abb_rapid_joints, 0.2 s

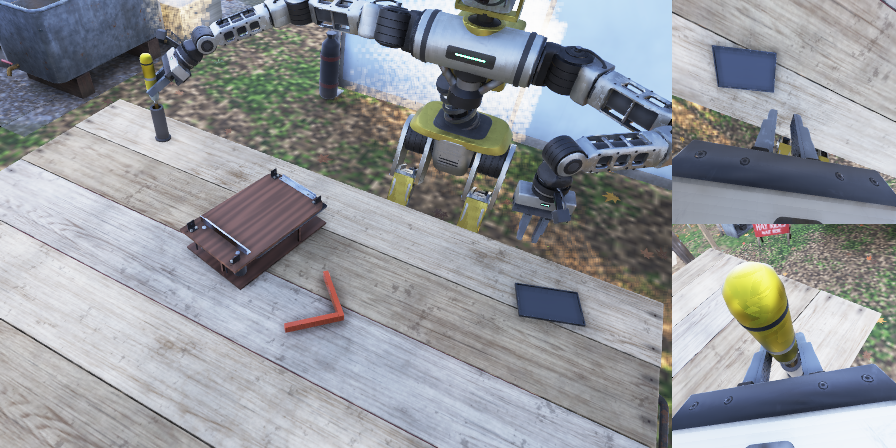R joints 109 102 -124 60 88 -22 7, 328 -829 172, 57 -55 -60, -69 -72 0, 33. L joints 87 62 -88 115 -92 90 63, 398 260 179, 1 0 -100, 18 -98 0, 20. Torso joints 403. Base. Camera 1273 182 921, -66 -28 -70, -44 90 6
T_ROB_R: MoveAbsJ [108.9,101.6,-123.6,60.2,88.1,-22.3,7.4], vmax, fine, tool0;
T_ROB_R: g_MoveTo 33.2;
T_ROB_L: MoveAbsJ [86.8,62.4,-88.1,115.0,-92.1,89.8,62.8], vmax, fine, tool0;
T_ROB_L: g_MoveTo 20.2;
Set_torso [402.9];
Set_base [0.0,0.0,0.0];

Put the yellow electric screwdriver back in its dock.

T_ROB_R: MoveAbsJ [106.9,100.0,-127.4,59.5,87.0,-18.2,13.3], vmax, fine, tool0;
T_ROB_R: g_MoveTo 23.7;
T_ROB_L: MoveAbsJ [86.8,62.5,-88.1,115.1,-92.1,89.7,62.7], vmax, fine, tool0;
